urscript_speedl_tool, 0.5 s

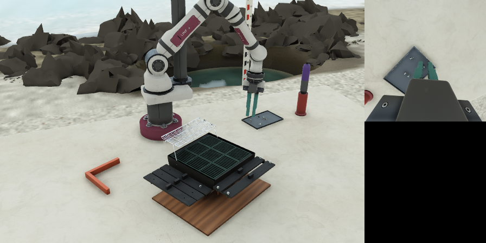R 260 727 1417, -8 99 -12, -95 -4 30, 12. Camera 773, -1 47 88, 100 3 0

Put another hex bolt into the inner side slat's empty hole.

speedl(in_tool([-0.037, 0.004, 0.033, 0.11, 0.09, -0.38]), a=5)
rq_move(216)
